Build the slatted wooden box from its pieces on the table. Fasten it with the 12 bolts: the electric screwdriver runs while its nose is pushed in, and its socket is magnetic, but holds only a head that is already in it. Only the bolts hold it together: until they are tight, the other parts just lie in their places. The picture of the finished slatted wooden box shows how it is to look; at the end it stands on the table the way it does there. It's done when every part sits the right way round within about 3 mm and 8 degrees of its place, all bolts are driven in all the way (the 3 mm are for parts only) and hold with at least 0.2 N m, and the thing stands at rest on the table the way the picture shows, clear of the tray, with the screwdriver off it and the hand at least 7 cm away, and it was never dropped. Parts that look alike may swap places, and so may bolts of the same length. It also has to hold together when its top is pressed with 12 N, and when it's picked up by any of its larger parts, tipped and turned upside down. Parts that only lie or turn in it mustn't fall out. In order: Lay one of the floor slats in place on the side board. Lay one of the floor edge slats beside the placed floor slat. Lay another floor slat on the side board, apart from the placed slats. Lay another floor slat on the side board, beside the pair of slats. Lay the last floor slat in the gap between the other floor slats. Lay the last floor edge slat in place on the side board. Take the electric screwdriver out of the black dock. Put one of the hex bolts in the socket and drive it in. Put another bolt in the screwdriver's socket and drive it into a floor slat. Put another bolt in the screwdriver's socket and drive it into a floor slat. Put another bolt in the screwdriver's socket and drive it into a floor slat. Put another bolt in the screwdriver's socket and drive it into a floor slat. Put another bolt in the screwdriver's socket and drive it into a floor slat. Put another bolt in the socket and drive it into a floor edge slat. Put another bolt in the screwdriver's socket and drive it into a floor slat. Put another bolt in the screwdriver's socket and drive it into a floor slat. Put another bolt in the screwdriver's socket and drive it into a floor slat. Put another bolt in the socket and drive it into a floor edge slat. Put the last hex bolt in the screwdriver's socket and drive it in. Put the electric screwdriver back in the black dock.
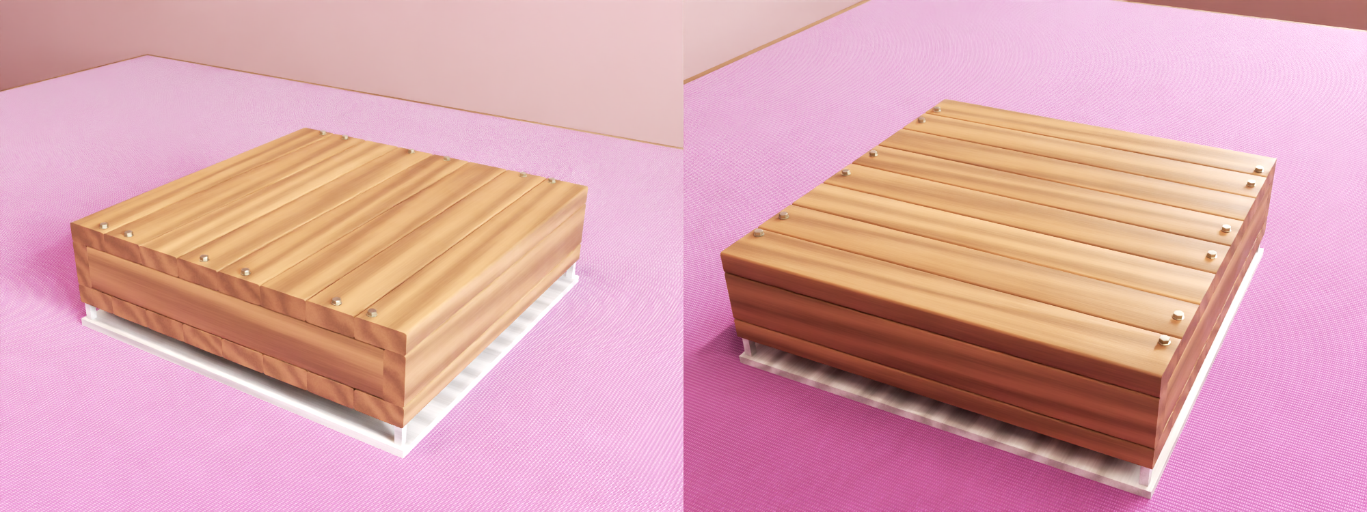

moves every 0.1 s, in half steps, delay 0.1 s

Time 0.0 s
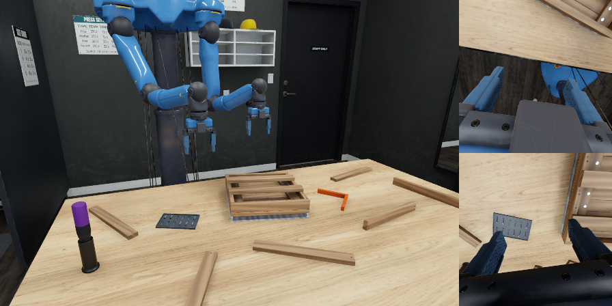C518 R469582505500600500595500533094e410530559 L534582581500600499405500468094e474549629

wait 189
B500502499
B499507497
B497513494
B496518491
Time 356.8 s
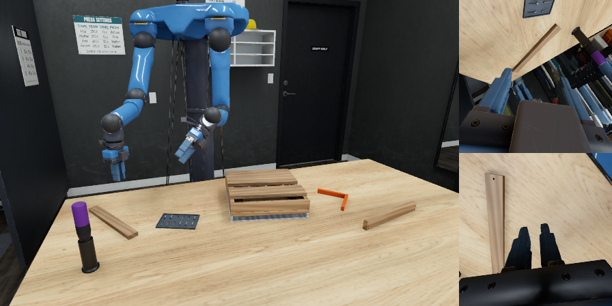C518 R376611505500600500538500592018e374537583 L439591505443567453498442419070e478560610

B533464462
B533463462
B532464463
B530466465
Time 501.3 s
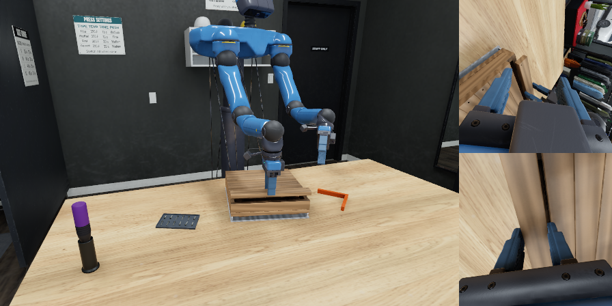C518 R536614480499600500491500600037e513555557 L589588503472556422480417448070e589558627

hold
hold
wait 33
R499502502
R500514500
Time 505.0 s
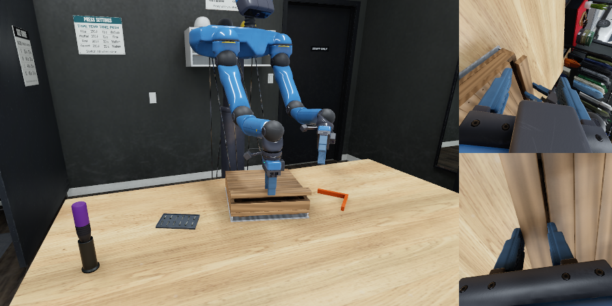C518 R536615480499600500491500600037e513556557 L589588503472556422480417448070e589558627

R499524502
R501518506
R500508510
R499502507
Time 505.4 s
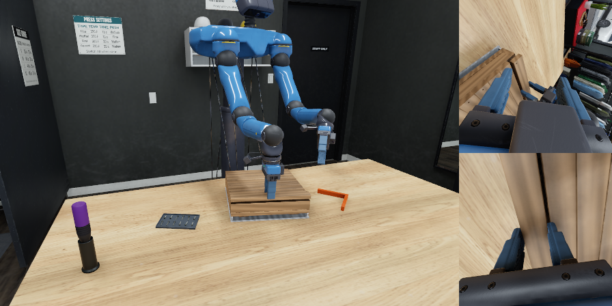C518 R536619481499600500491500600037e513557558 L589588503472556422480417448070e589558627

R499502504
R500502503
R502504501
R500502500
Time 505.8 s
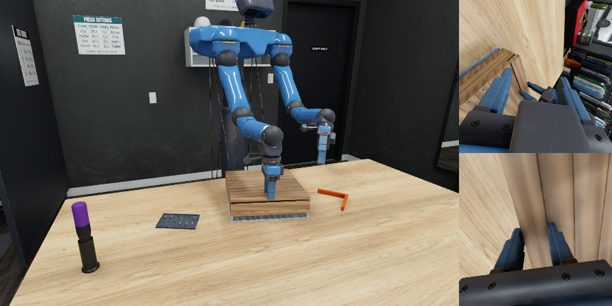C518 R536619482499600500491500600037e513557558 L589588503472556422480417448070e589558627

hold
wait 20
R500500500500500500514
R500500500500500500509
hold
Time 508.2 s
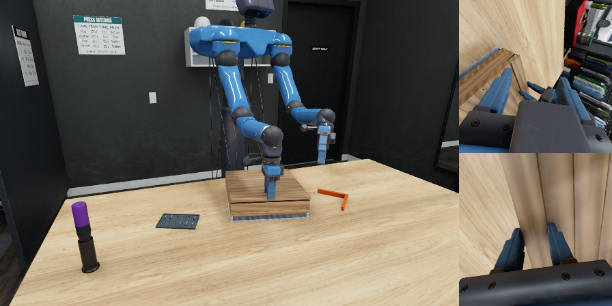C518 R536620482500600500491500600044e513557558 L589588503472556422480417448070e589558627

hold
hold
hold
hold
R500494500
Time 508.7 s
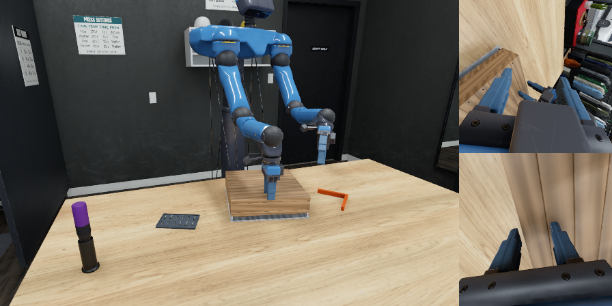C518 R536620482500600500491500600046e513557558 L589588503472556422480417448070e589558627

R498486499500500500472
R498486499
hold
hold
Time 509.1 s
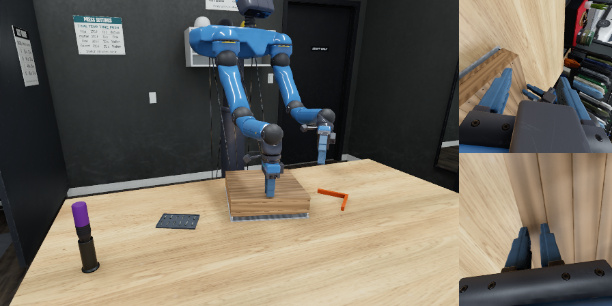C518 R536617482500600500491500600018e513557558 L589588503472556422480417448070e589558627

hold
R500502500
R500508500
R500512500
R502510501
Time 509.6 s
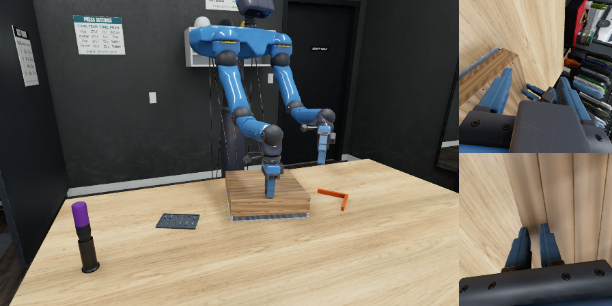C518 R536619482500600500491500600018e513557558 L589588503472556422480417448070e589558627

R502506501
hold
hold
R502504501500500500500
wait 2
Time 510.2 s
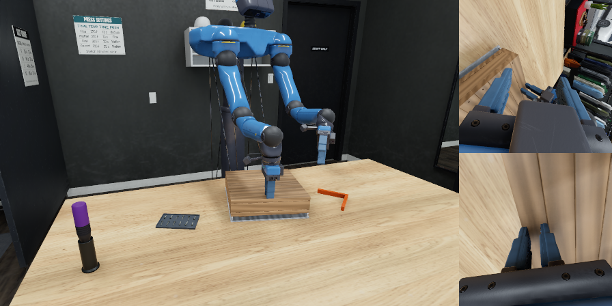C518 R536619482500600500491500600018e513557558 L589588504472556422480417448070e589558627

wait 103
L502500501
R502496501 L512500507503500497500
R500488503 L526500513503498493500
R501474506498500499500 L543500527504498488500
R502464514497500497500 L560500540504500483500
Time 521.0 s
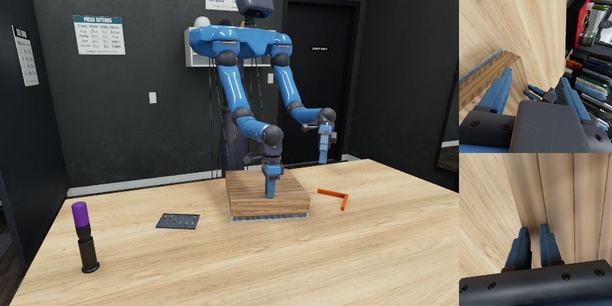C518 R536618482500600500491500600018e512558559 L593588506474558423477419447070e590559629

R505462532495500496500 L575500550506500477500
R509464553492498494500 L583500556507500475500
R511476576488496490500 L587500557508498473500
R513488590486496489500 L590500557508498473500
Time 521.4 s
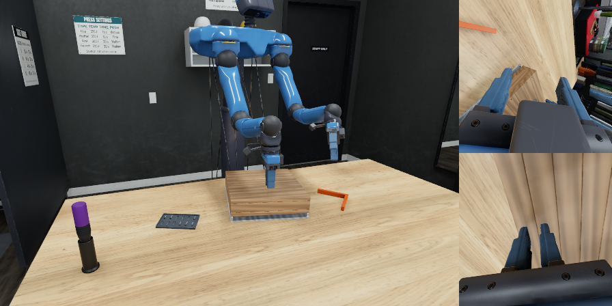C518 R538609493505600493490508599018e510568571 L613588518488566426462428442070e594564636

R515490597484496487500 L589500559508500473500
R516486595484496487500 L587498557508500473500
R520488596484496487500 L590498557510498472500
R525490597486498486500 L595496558508498471500
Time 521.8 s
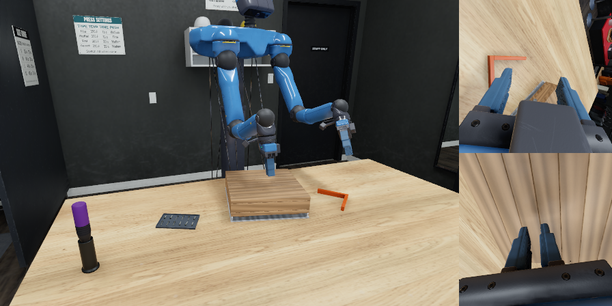C518 R541607511513597482489520597018e505580593 L630588529500571430450439438070e599567641

R525490600486496486500 L593496557508500473500
R521488602484496487500 L590496554508500473500
R519486600484496487500 L591498553507498472500
R518484596484496487500 L591498553507498472500
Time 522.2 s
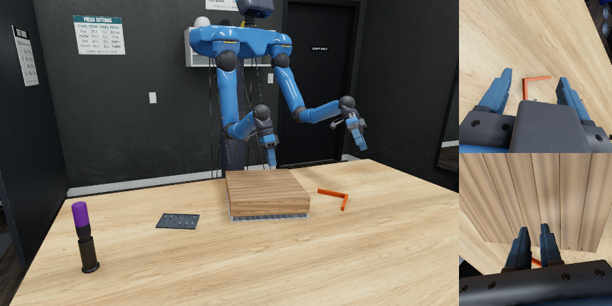C518 R546604533523593471489532594018e496585616 L651588542516573434439455435070e603568646

R518486586484496487500 L591496553508498473500
R516488572489496488500 L590498554508498473500
R513490551493498492500 L590498557508498473500
R506494531495500496500 L592498558508498473500
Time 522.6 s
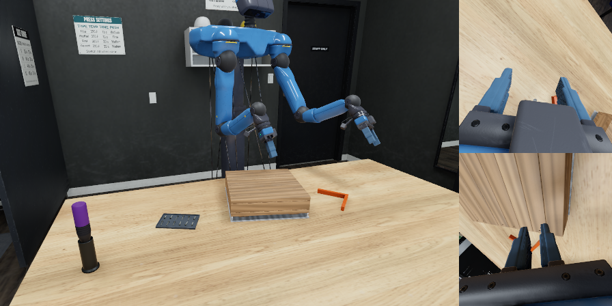C518 R550601551532587462490543590018e486584630 L671587554532572439432472432070e607569650

R503498515497498497500 L591496555508498471500
L587496555507498472500
L578494550507500475500
L564496541506500479500
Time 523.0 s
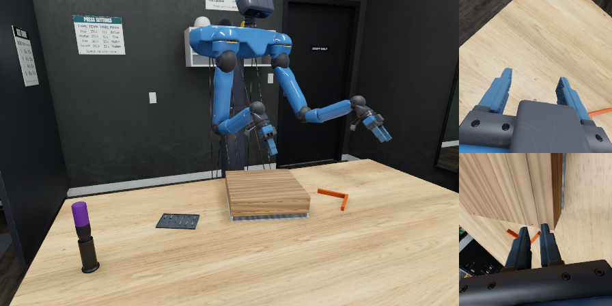C518 R551601554533586460490545589018e484584632 L693586567548567443428493431070e611570655

L546496529504498485500
L529496518502498491500
L512496507501500496500
L503498503501500498500
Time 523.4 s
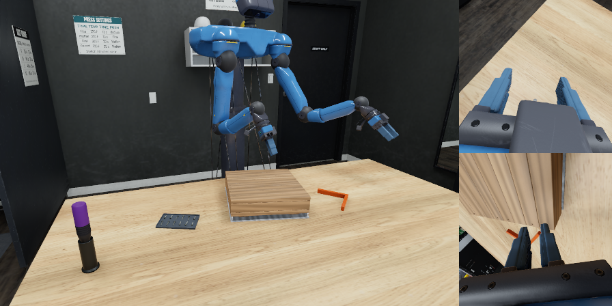C518 R551601554533586461490545589018e484584632 L700586572553564445428499430070e612570656

hold
hold
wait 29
B500499499
B498494494
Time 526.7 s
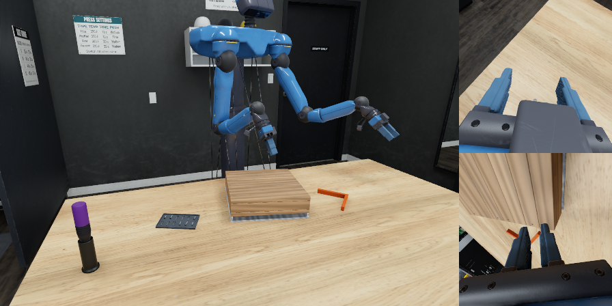C518 R550601554533586461490545589018e484584632 L700585572553564445428500430070e612569656

B496486487
B493478480
B491471473
B489465467
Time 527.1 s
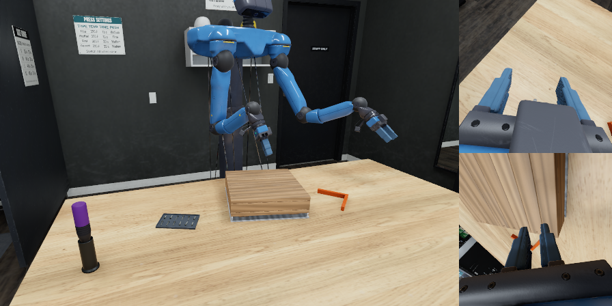C518 R535601549530586459495545589018e473584631 L686586558550564442424500435070e603569647

B487460463
B485456459
B484453455
B484450452
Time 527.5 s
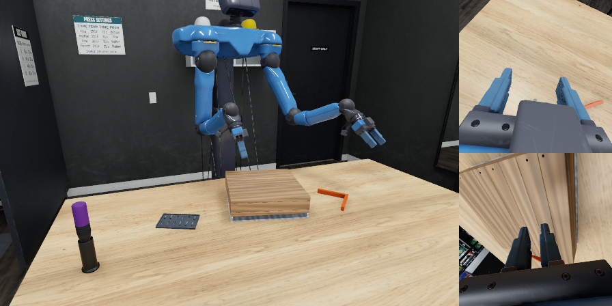C518 R501601541525586455506545589018e449584630 L651586531542564436417500445070e580569630

B483449451
B483449452
B483451453
B484453456
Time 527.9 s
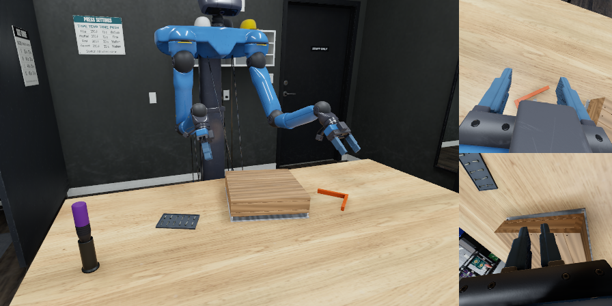C518 R464601537519586452518545588018e422584633 L611586507534564431410500456070e551569613

B486457459
B488461463
B489467468
B491473475
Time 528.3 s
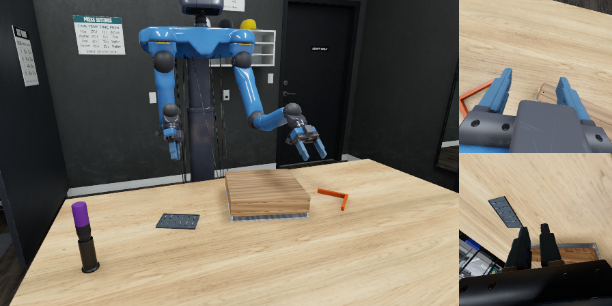C518 R427601538513586450529545584018e401584638 L569585490525564428405500468070e527569604

B494480481
B497488488
B499495495
B503494494
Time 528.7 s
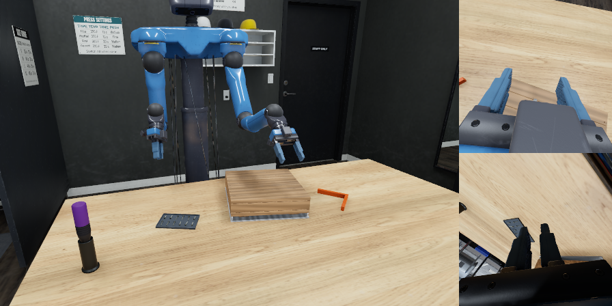C518 R415601540511586450533545583018e394584640 L556585486522564427404500472070e519569601

B508486486
B513475476
B516465467
B520457458
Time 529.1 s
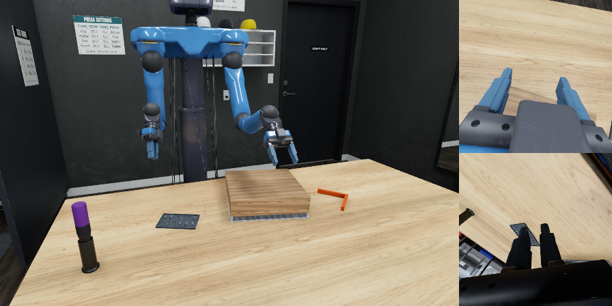C518 R404600536507586449537545581018e384584637 L542586475517564425403499477070e506569589

B523450451
B526446447
B527443444
B527442443
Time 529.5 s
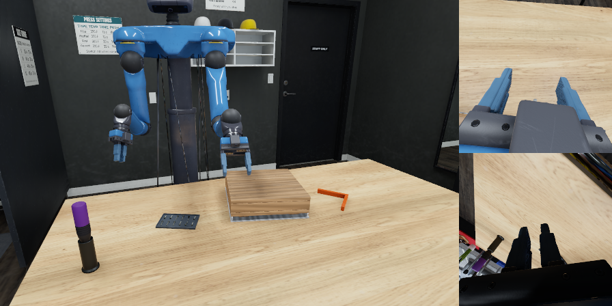C518 R365601529500586449549545575018e361584632 L491586447506564424400500493070e473569565

R497500500 B526443444
B525446446
B523450450
B520457457
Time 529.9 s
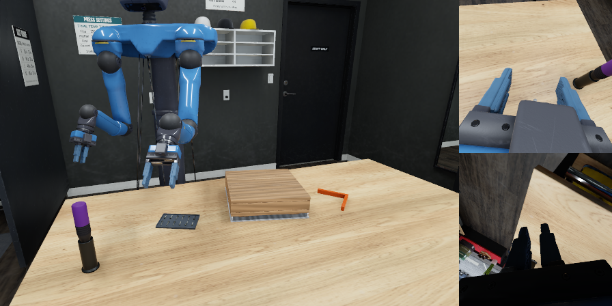C518 R321601529492586449561544565018e336584631 L432586426493565424400500509070e436569546

B517465465
B513474474
B508485485
B503494494
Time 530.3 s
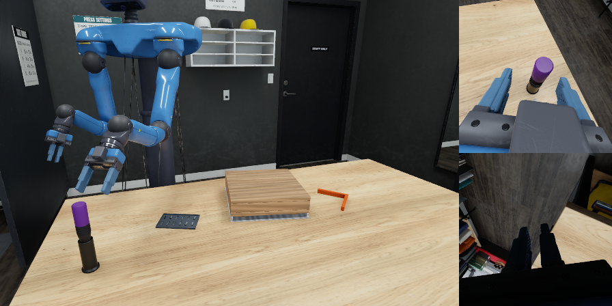C518 R297601532487586450567544559018e324584632 L397586420486565425402501519070e416569539

hold
hold
hold
hold
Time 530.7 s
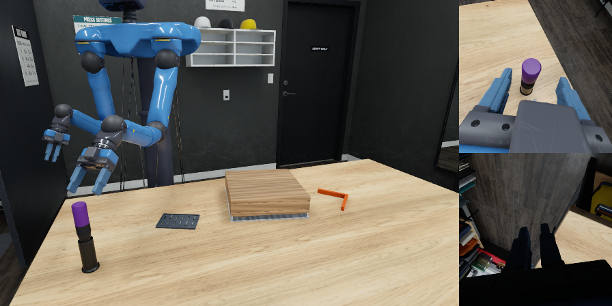C518 R297600533486586450567545559018e324584632 L397585420485564425402500520070e416569539

hold
hold
hold
hold
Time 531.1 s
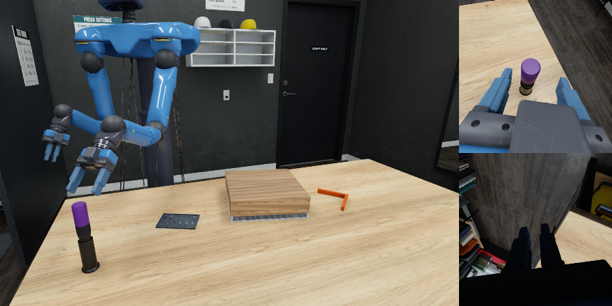C518 R296601532486586450568545559018e323584632 L396586420485564425402500520070e416569539

hold
hold
hold
hold
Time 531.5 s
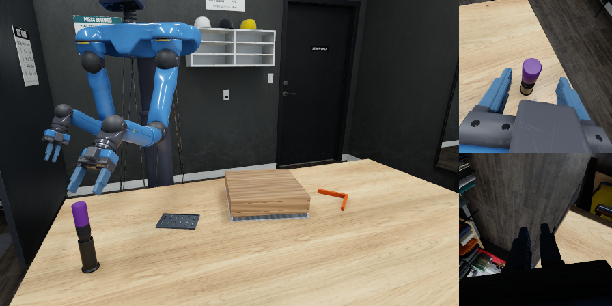C518 R296601532486586450567545559018e323584632 L396585420485564425402500520070e416569539

hold
hold
hold
hold
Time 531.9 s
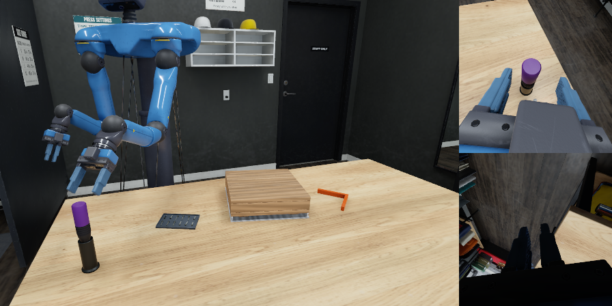C518 R296601532486586450567545559018e323584632 L396585420485564425402500520070e416569539

hold
hold
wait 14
L500504500
L503514500
